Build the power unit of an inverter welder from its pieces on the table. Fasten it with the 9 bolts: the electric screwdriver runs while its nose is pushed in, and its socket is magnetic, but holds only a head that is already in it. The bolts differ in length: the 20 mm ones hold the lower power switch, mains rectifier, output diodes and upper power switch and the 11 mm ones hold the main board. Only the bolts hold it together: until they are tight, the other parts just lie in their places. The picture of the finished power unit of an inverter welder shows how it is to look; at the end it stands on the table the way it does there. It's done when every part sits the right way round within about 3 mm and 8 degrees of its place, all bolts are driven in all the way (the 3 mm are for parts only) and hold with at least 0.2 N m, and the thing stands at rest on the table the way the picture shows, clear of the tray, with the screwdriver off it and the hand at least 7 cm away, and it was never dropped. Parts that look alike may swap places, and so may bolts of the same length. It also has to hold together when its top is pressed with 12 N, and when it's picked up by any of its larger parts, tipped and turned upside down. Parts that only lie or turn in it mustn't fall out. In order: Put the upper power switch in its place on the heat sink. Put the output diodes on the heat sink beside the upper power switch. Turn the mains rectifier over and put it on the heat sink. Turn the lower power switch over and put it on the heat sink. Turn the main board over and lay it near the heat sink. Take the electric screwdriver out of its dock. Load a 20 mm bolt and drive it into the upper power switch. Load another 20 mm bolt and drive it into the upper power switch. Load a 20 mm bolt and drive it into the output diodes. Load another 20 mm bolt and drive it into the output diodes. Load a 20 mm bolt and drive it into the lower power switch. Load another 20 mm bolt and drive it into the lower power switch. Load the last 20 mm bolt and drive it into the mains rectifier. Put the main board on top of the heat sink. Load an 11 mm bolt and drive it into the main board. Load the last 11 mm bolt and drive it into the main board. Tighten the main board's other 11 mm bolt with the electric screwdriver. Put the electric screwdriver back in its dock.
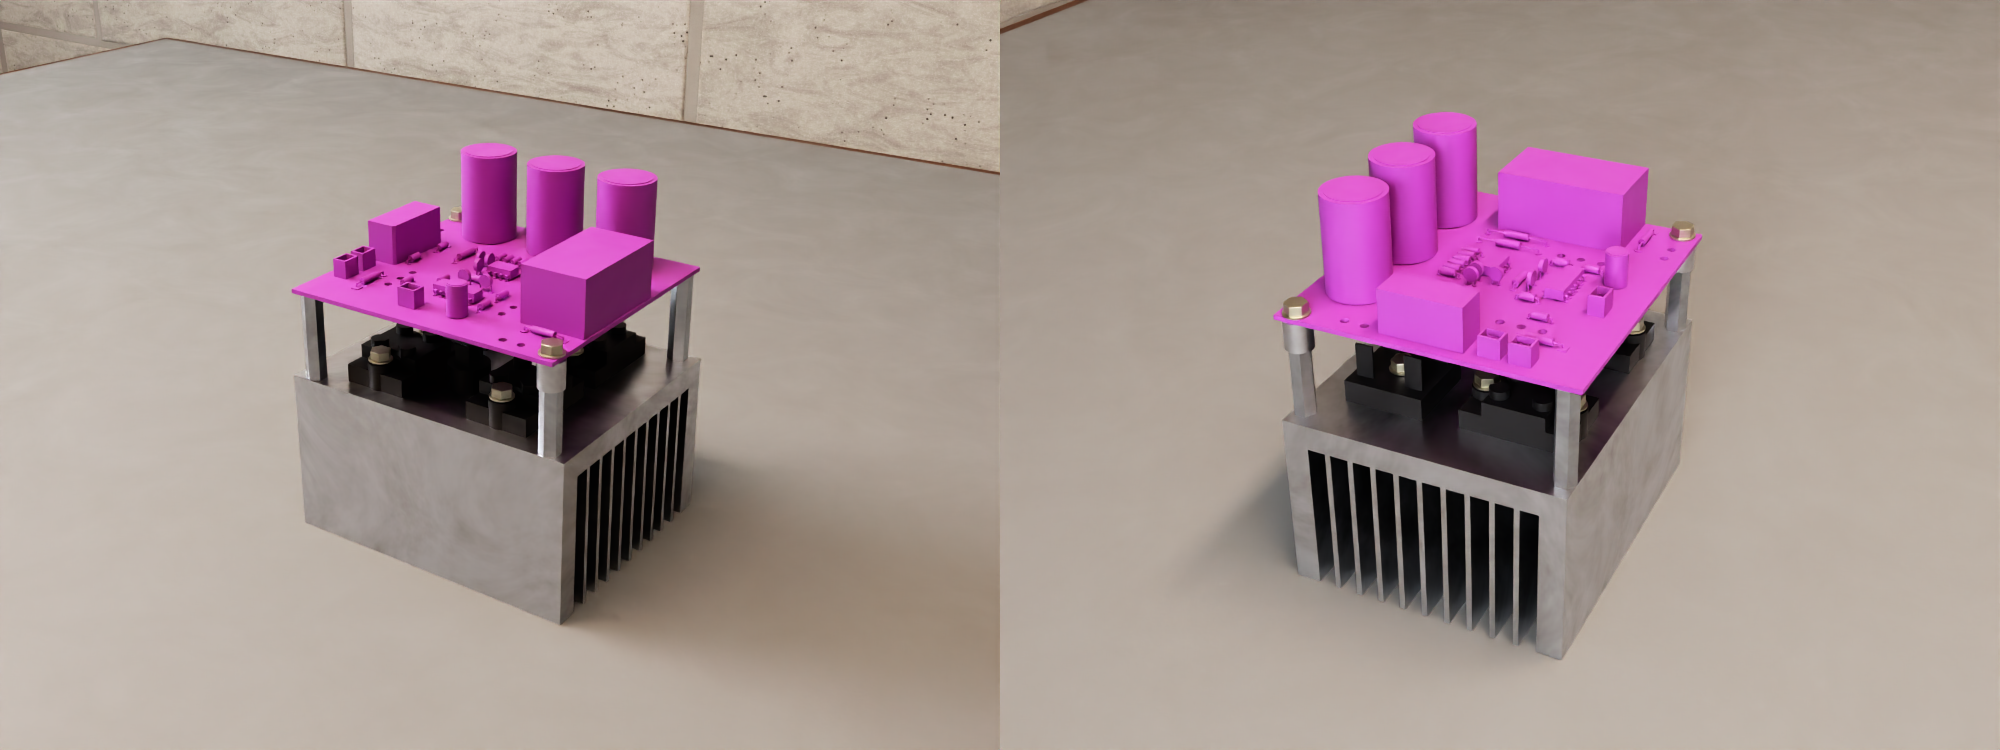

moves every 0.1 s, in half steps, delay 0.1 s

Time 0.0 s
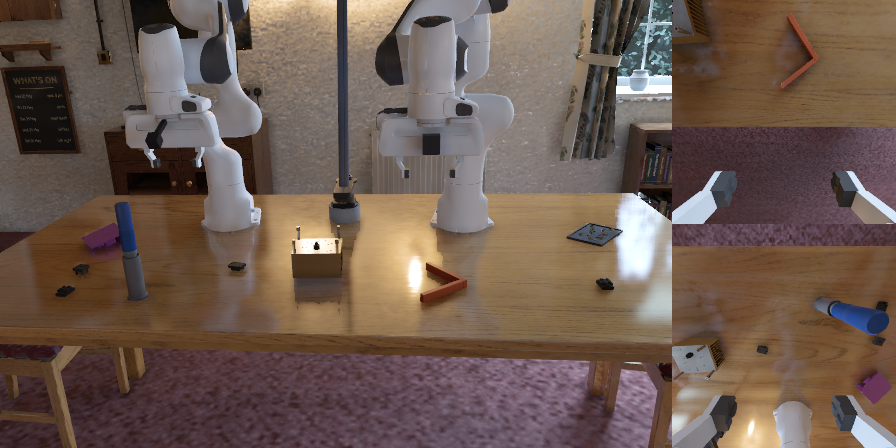C520 R407573555500600500401500512080e412483669 L542575519500600500599500488080e582486626

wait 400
R494496505500498500478 L508496501500504500478
R483490512500492500500 L522490504500508500500
R466488523500484500500 L543492508500516500500
R451494537500474500500 L563502512500526500500
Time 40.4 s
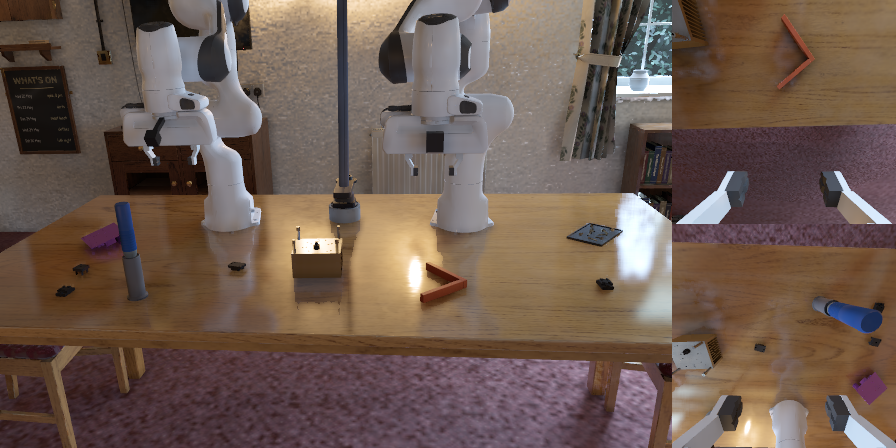C520 R402572559500600500400500504058e412483672 L548574520500600500598500479058e583486628

R440506546500468500500 L580518512500534500500
R435522551500466500500 L590536513500536500500
R433540551500466500500 L588554515500538500500
R432554547500464500500 L590564515500536500500
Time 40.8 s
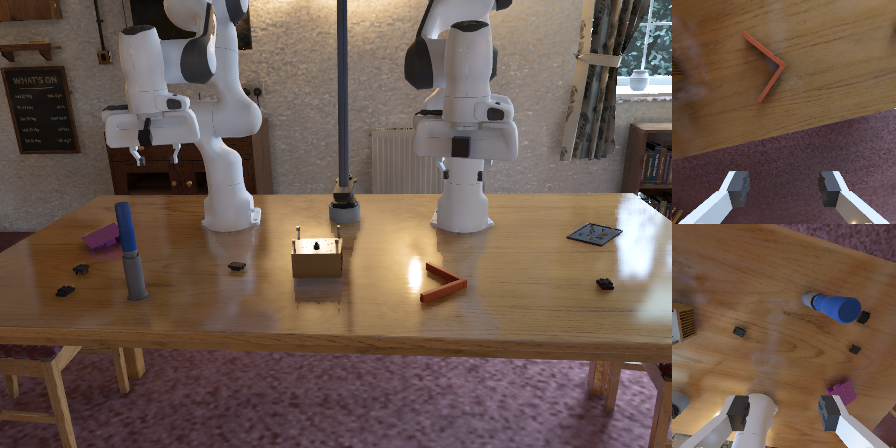C520 R390576568501600500402501481058e411484679 L564581522500600500590500456058e586485631

R434564541500464502500 L588568515500536500500
R435570531500464502500 L590568513500534500500
R436572518500464500500 L588568513500534500500
R436576506500466500500 L590572515500536498500
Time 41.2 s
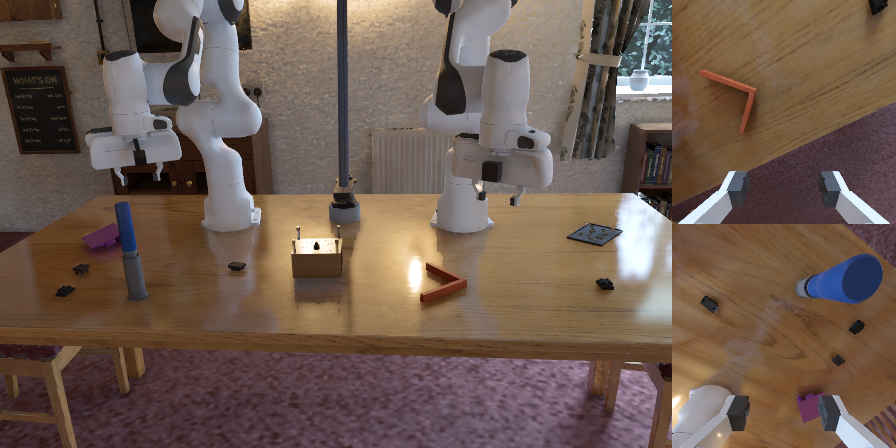C520 R376590574501600500411501455058e408483675 L583595525499600501575501433058e589485628

R437576496500466502500 L588572515498536498500
R436578486500464502500 L586570514500534500500
R435578476500464500500 L584570514500534500500
R437578468500464500500 L586572516500536500500
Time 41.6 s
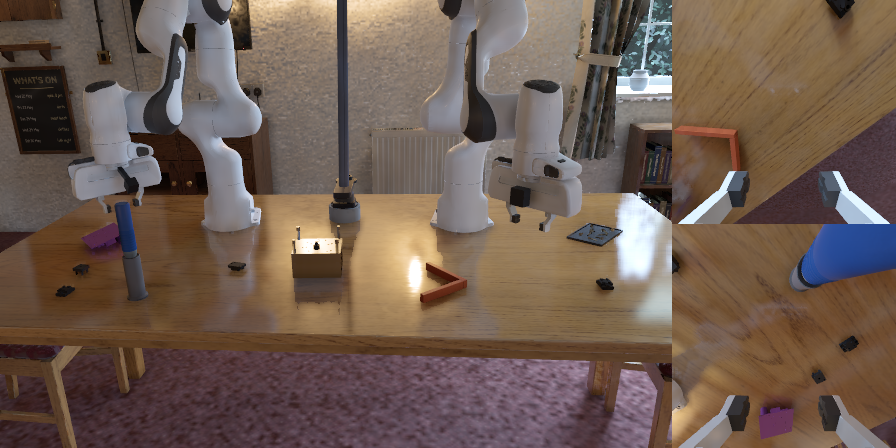C520 R363607572501600501426501432058e402484657 L601610528500600501554501416058e591488620

R436576464498466502500 L586572516500536500500
R434574462498466502500 L586570516498536500500
R432572461498464502500 L586568516498536498500
R432572459498464500500 L590564517500534498500
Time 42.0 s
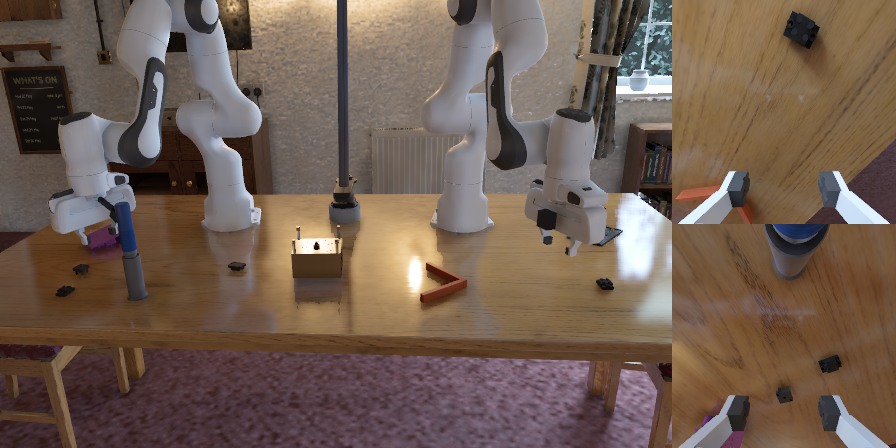C520 R349622564501600501447501415058e397492634 L620625532500600500529500404058e596492610

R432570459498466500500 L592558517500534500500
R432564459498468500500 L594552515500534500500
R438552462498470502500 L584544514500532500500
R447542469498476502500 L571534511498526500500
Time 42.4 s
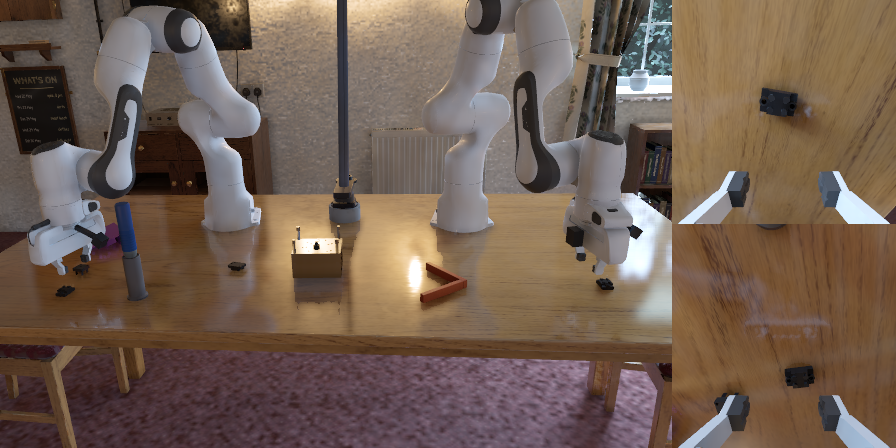C520 R333636556500600500471500404058e388504620 L641637535500600501501501400058e605499601

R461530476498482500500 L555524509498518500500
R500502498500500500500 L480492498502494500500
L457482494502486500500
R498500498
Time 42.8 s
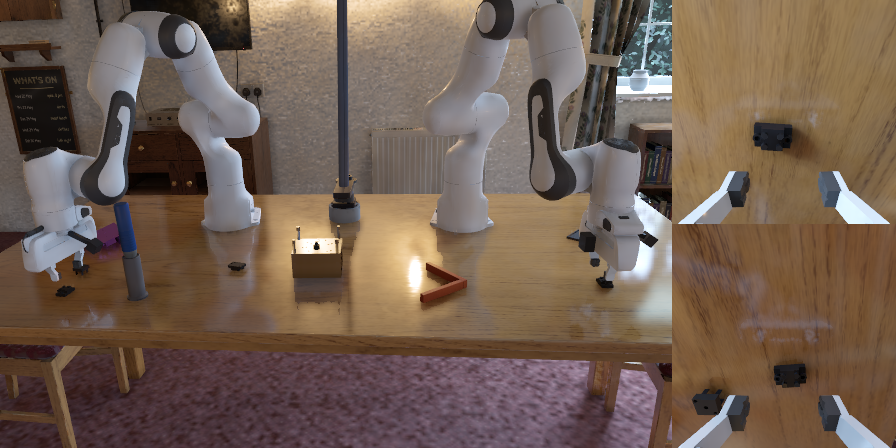C520 R333636556501600501471501404058e387504619 L639637535500600500500500400058e606499601

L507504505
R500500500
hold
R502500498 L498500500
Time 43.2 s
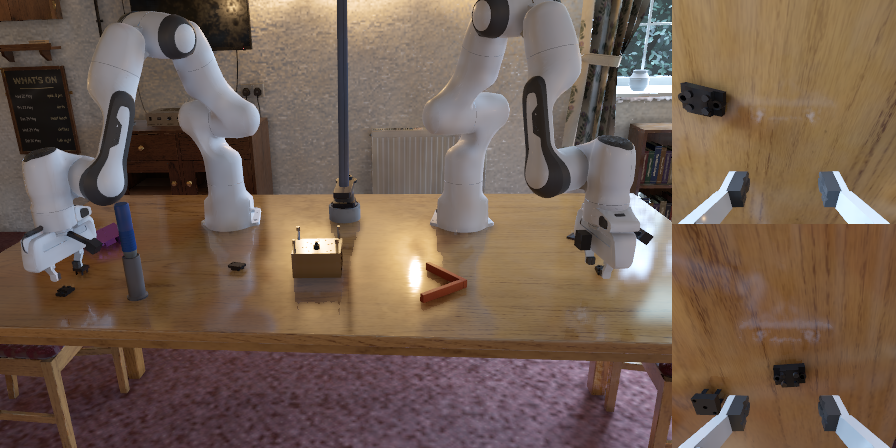C520 R334636556501600501471501404058e387504620 L640637535500600501502501400058e606499601

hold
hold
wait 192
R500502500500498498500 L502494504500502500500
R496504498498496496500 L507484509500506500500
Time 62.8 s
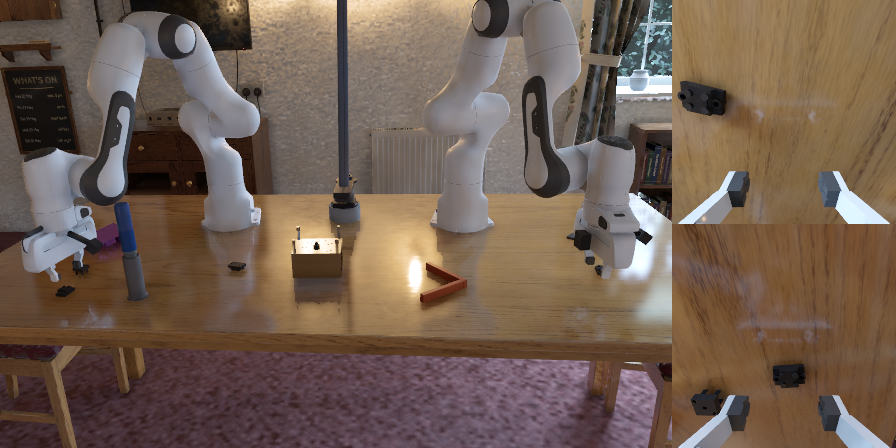C520 R334636556501600501471501404058e387504620 L640637535500600501501501400058e606499601

R492508499497494492500 L516478523498512500500
R490510499497494488500 L528482543498518500500
R490512499497494486500 L538496559500520500500
R490510497495492488500 L540510560500520500500
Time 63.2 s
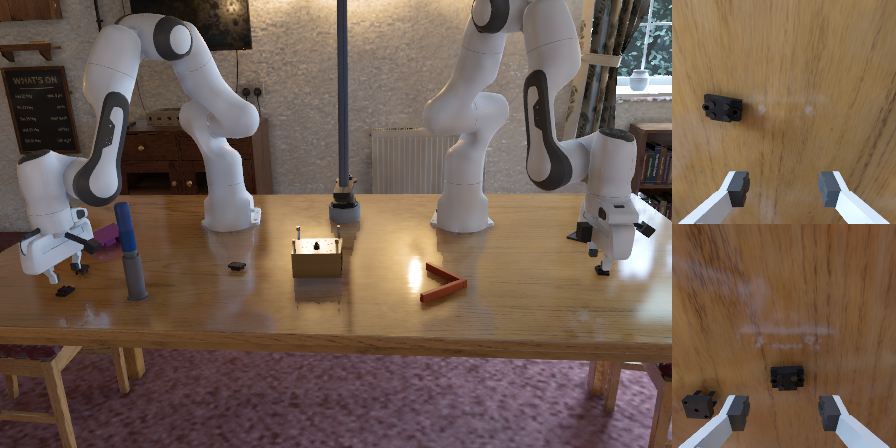C520 R332638556507600499475501403058e382506620 L644633542500600500491500400058e607496607

R492510499495494490500 L538522555500516500500
R494506501497496492500 L531526545500514500500
R496504500 L519522534500510500500
L514516521500506500500
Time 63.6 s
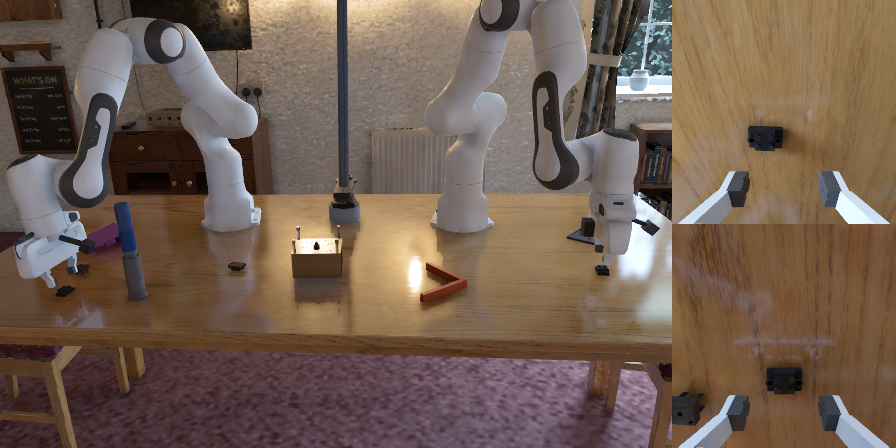C520 R330640556514599497479500402058e379508620 L651638553500600500478500402058e612497608

L509510511
L504506504500502500500
L500500500
hold
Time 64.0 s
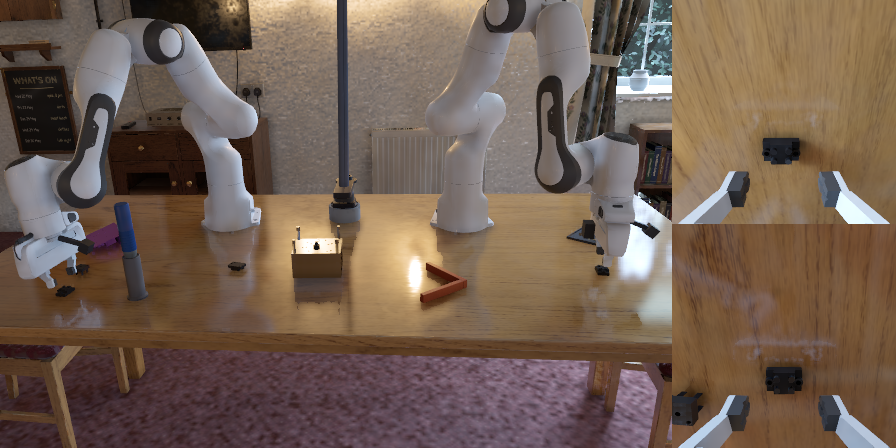C520 R330640555514599497479500402058e379508620 L653640555500600500476500403058e613497608

hold
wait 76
R500504500
R500518500
R500532500
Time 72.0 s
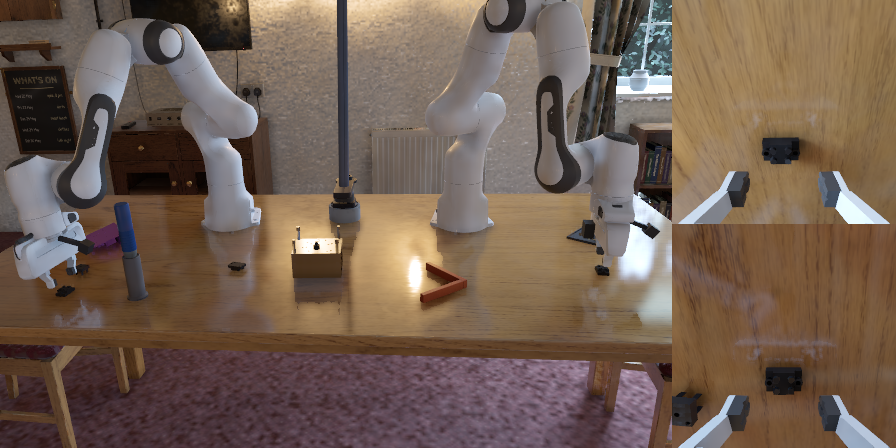C520 R330641555514599497479500402058e379508619 L653639555500600500476500403058e613497608

R500536502
R500528500500498500500
R500518500
R500508500
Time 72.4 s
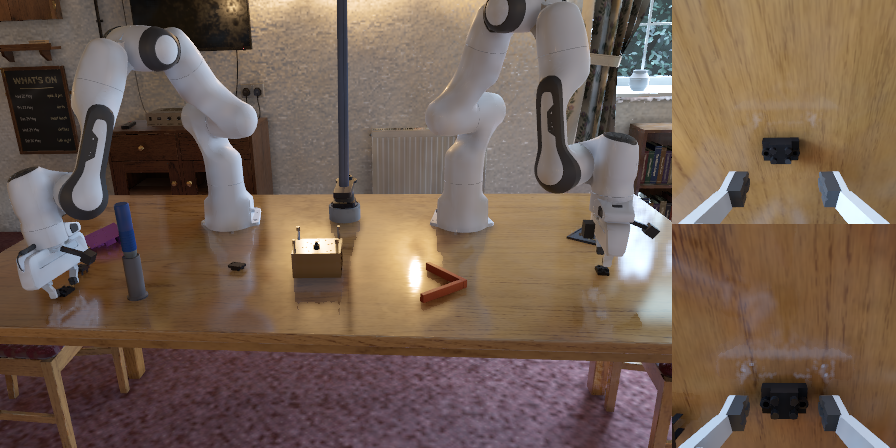C520 R330647555514599497480500402058e377512617 L653639555500600500476500403058e613497608

hold
hold
R500500500500500500460
R500500500500500500460
R500500500500500500460
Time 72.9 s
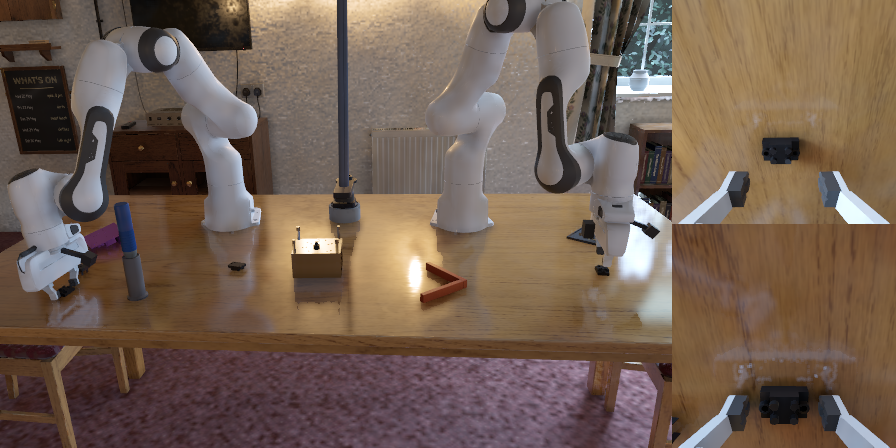C520 R330648555514599497480500402050e376512617 L653639555500600500476500403058e613497608

R500500500500500500460
R500500500500500500490
R500500500500500500490
R500496500500500500490
R500482502
R505464510502502498500
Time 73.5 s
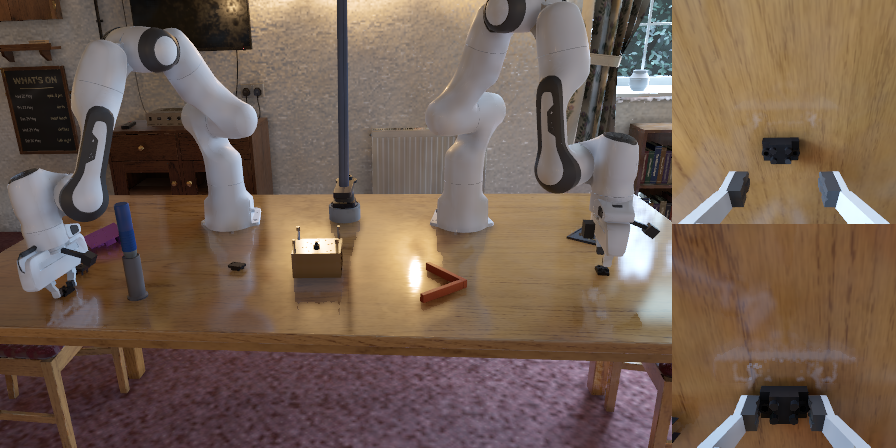C520 R330647556514599497480500402039e377511617 L653639555500600500476500403058e613497608

R521450528510504495500
R539446550515506492500
R553452569519510490500
R558460581523510488500
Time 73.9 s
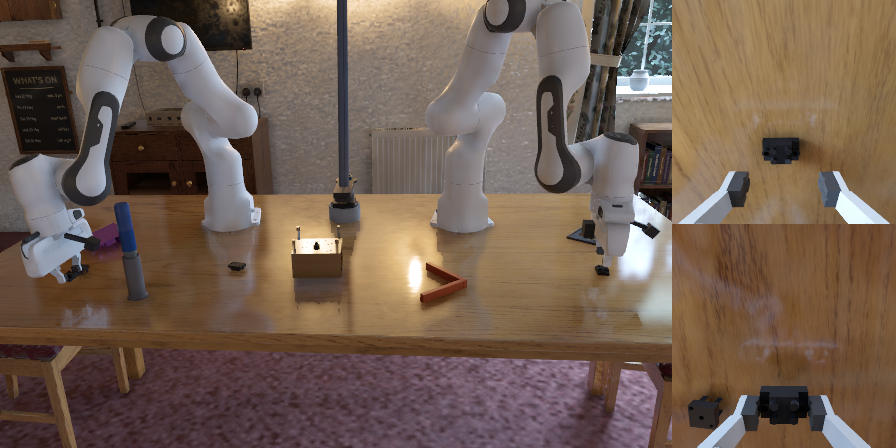C520 R336637563518598503477507403039e383502625 L653639555500600500476500403058e613497608

R561464584527510487500
R562464582527510487500
R566462578527510487500
R571458571529510487500
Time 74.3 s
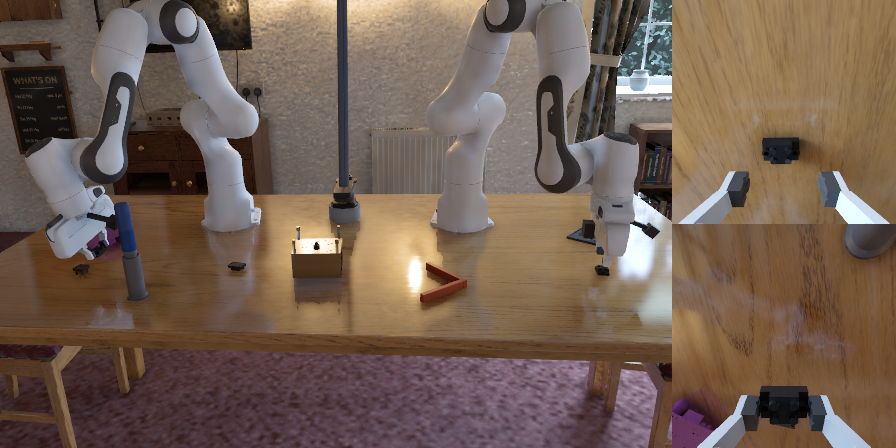C520 R351628582528594520470528409039e390493635 L653639555500600500476500403058e613497608

R577452565531510487500
R582450556531510487500
R587448546531510489500
R592446533531510489500
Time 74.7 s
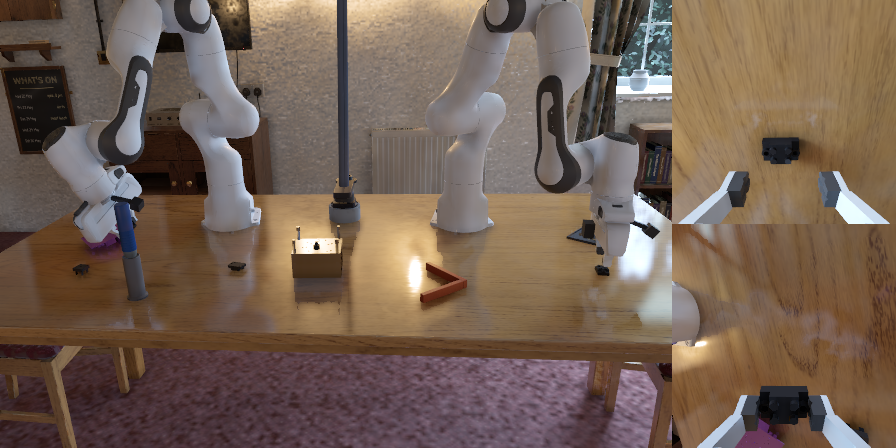C520 R365619593536587535466547418039e397488645 L653639555500600500476500403058e613497608

R594444519531510489500
R595444509531510489500
R596444496531508491500
R595444487531508491500
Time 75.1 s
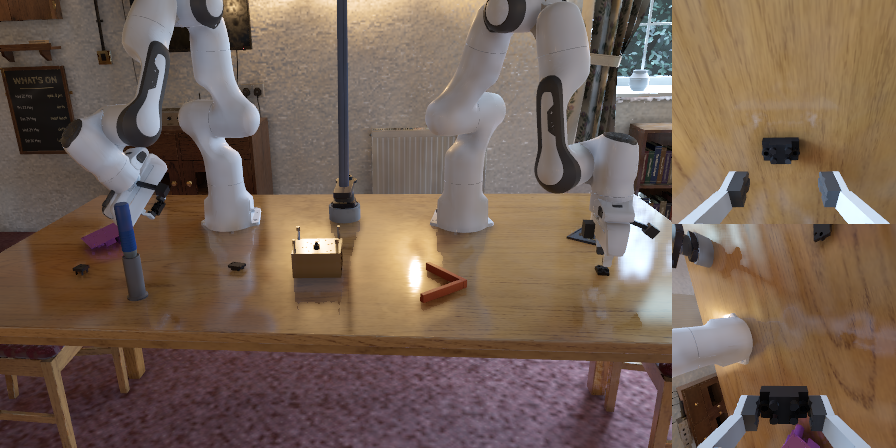C520 R385608597544575549464565433039e402486650 L653639555500600500476500403058e613497608

R595444481529506491500
R594446479529506491500
R596448476529506491500
R598454474529506491500
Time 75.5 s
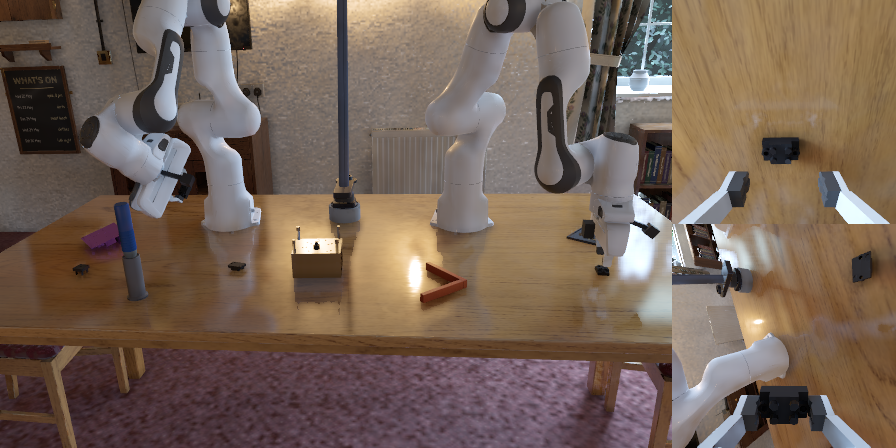C520 R405596593550561561464579451039e405486647 L653639555500600500476500403058e613497608

R600462474529506493500
R602474474531506493500
R602486472529506493500
R594498473527506493500
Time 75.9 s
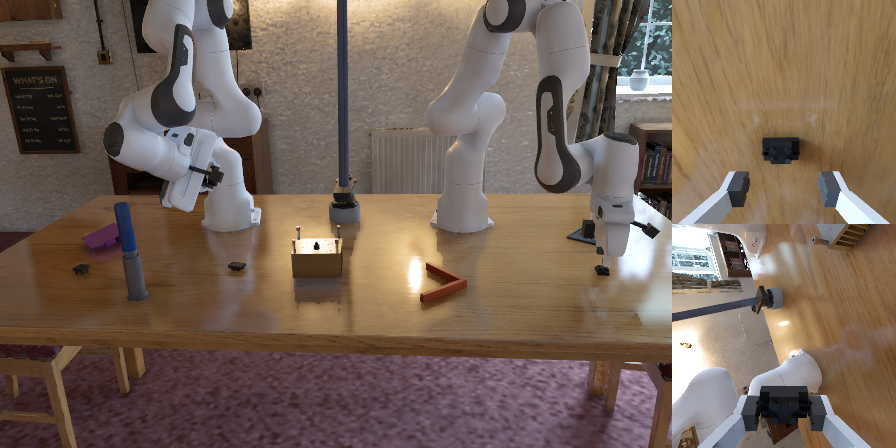C520 R425589588555545571466589470039e407489639 L653639555500600500476500403058e613497608

R578504478523504494500
R561508484518504496500
R541508488512502497500
R525508491508502497500
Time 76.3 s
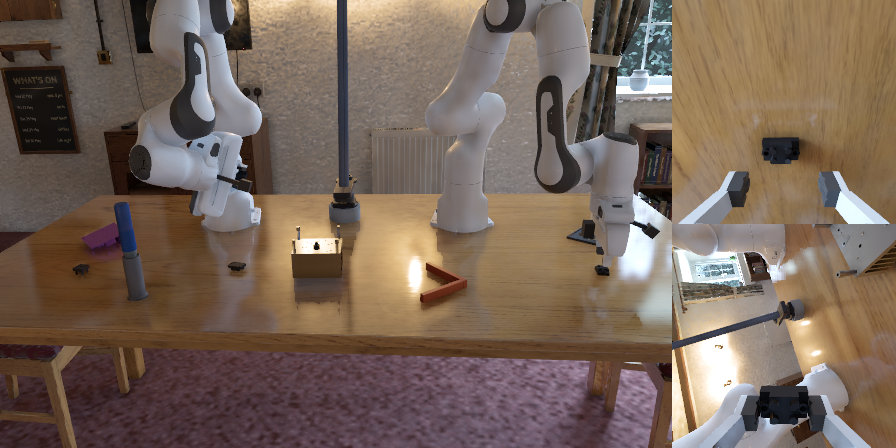C520 R440589584558532575468593485039e408493630 L653639555500600500476500403058e613497608

R512506497
hold
R502500500
hold
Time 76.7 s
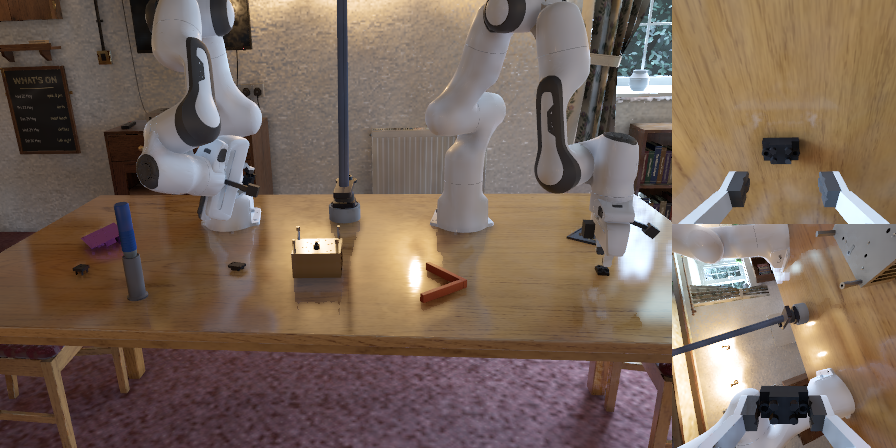C520 R443590583558530576469594487039e408494629 L653639555500600500476500403058e613497608

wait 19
R502496498496500500500
R509490493488498501500
R521484484474496503500
R534482475458492504500
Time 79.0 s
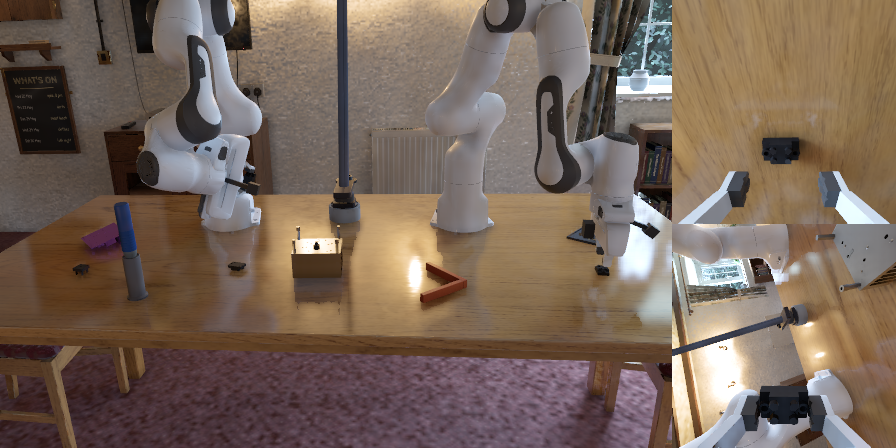C520 R444589582557534574468593481039e409492632 L653639555500600500476500403058e613497608

R543496472446488503500
R556526474438484506500
R560554478437482508500
R564562482435480510500
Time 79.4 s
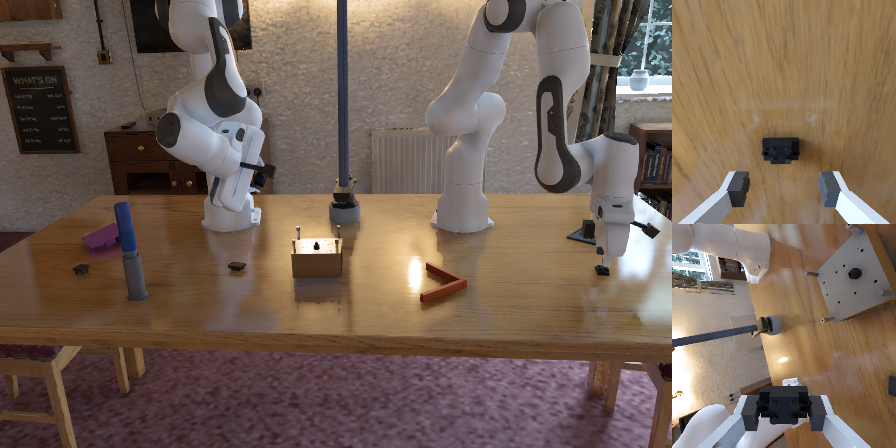C520 R454591577549563560470577444039e414488642 L653639555500600500476500403058e613497608

R563564484435478512500
R559566486437476514500
R551570487439476516500
R545572487444474520500
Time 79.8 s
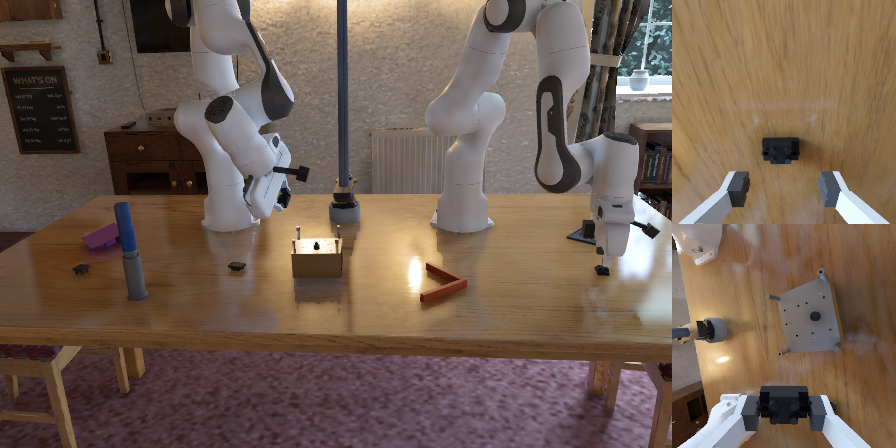C520 R466605573534588533477542412039e419487646 L653639555500600500476500403058e613497608

R541566490450474519500
R533556493460478518500
R526544495467484513500
R516532496479488508500
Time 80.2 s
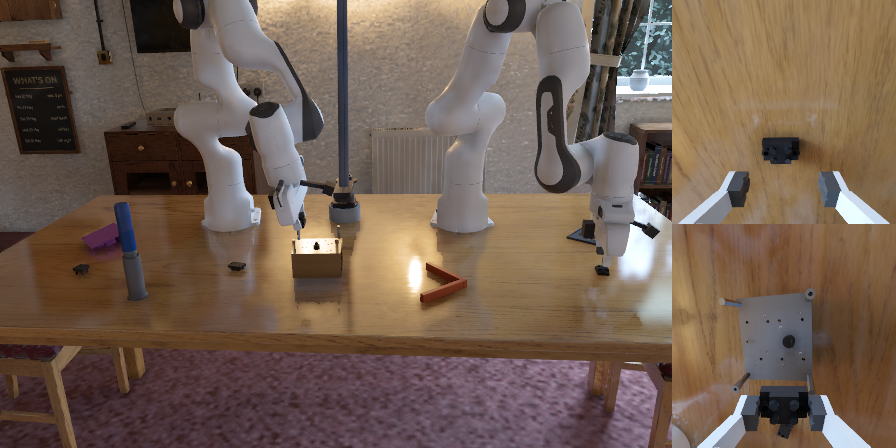C520 R474618571518598507490509401039e424489641 L653639555500600500476500403058e613497608

R510520499486492505500
hold
hold
hold
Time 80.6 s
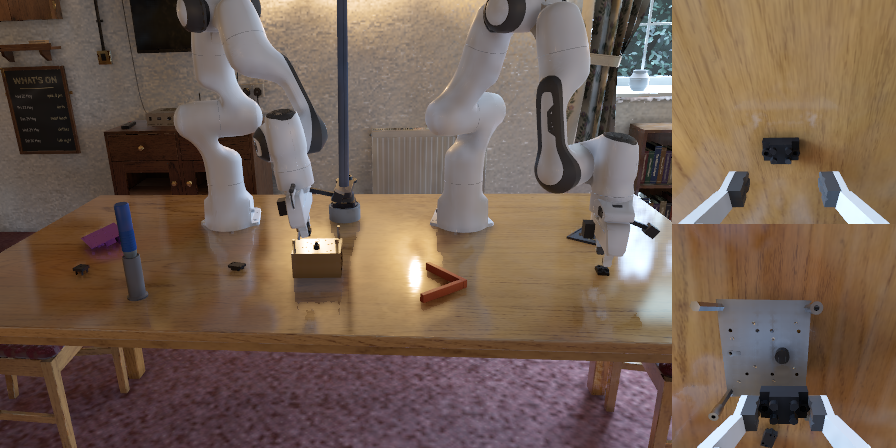C520 R476621570514599499495500400039e425490639 L653639555500600500476500403058e613497608

hold
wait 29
R500508498
R496520498
R496532500
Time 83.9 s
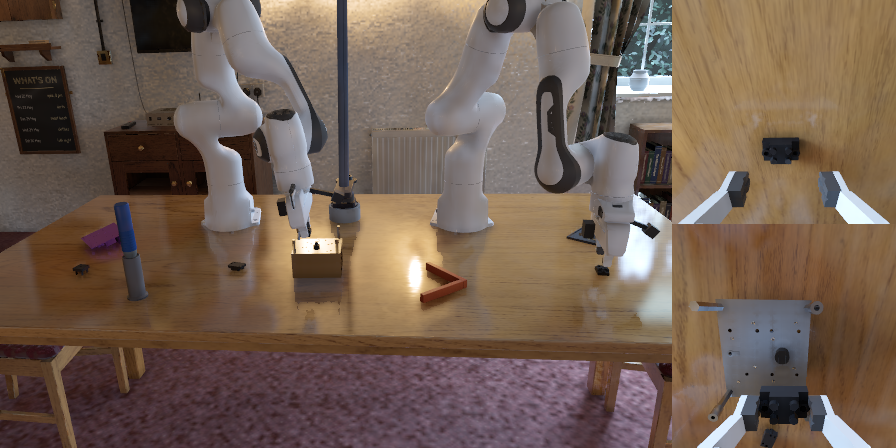C520 R476622570514599499495500400039e425491637 L653639555500600500476500403058e613497608

R496538500
R498534500
R500524500
R500512500
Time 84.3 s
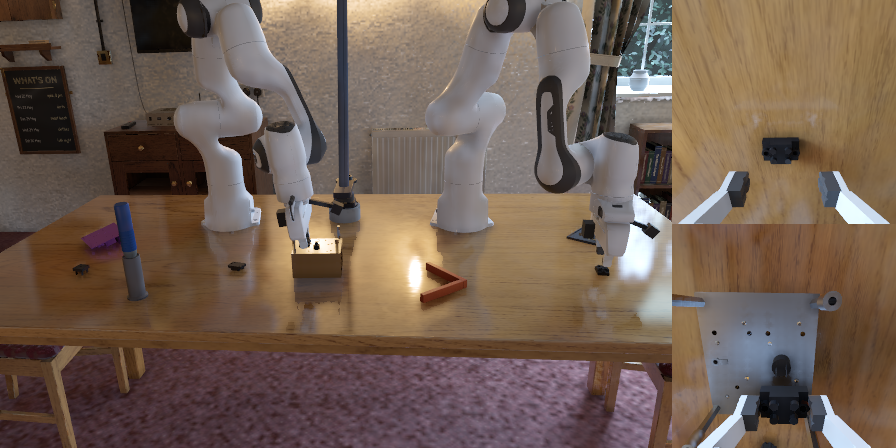C520 R475629570514599499495500400039e427494632 L653639555500600500476500403058e613497608

R500508500
R500506498
R500506500
hold
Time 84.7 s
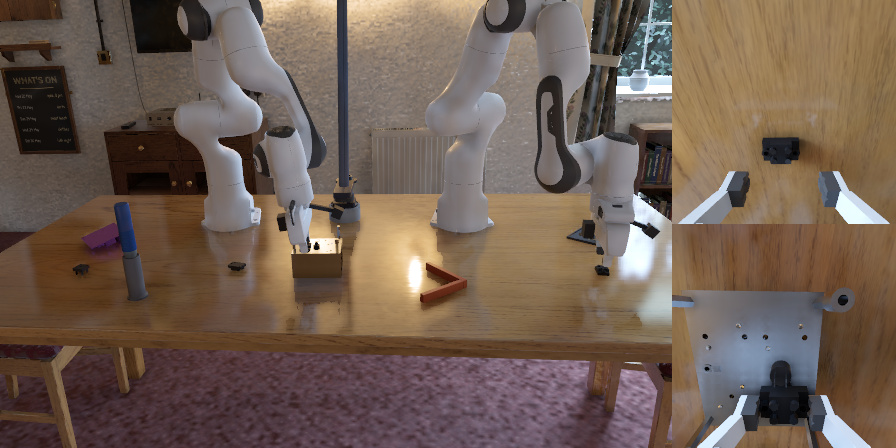C520 R475631570514599499495500400039e427495631 L653639555500600500476500403058e613497608

hold
hold
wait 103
R500502500500500500515 L500508500
R500502500500500500507 L502522502500498498500
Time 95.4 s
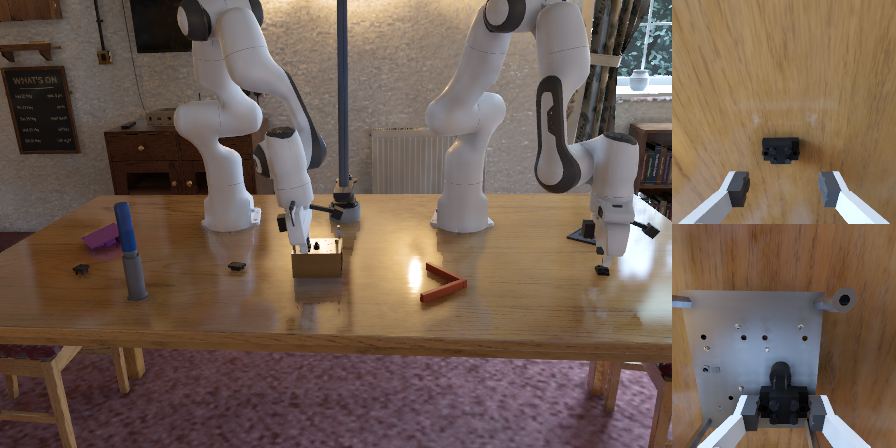C520 R475631570514599499495500400039e427495631 L653641555500600500476500403058e614497607

L502534504
L500534502
R500492498 L500528500
R500476498 L500516498
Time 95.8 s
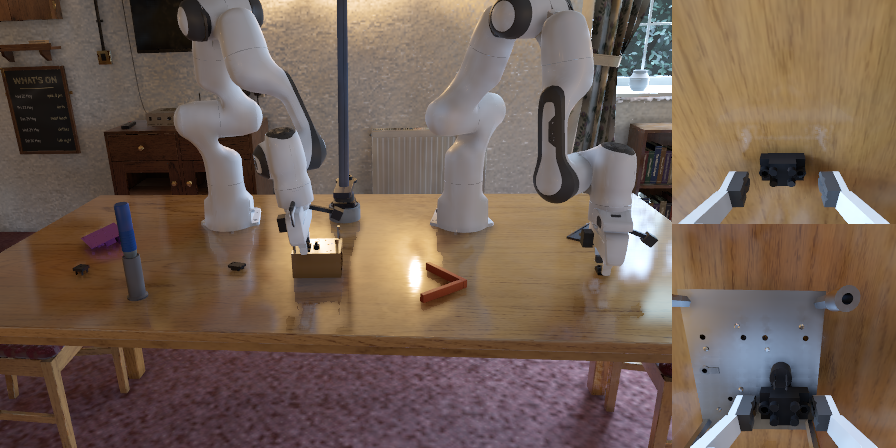C520 R475631570514599499495500400046e427494631 L653647555501600500477500403058e616502603

R498454498 L500508500500500500460
R492432501500502500500 L500502500500500500460
R471426507500502498500 L500500500500500500460
R437440514499504494500 L500500500500500500460
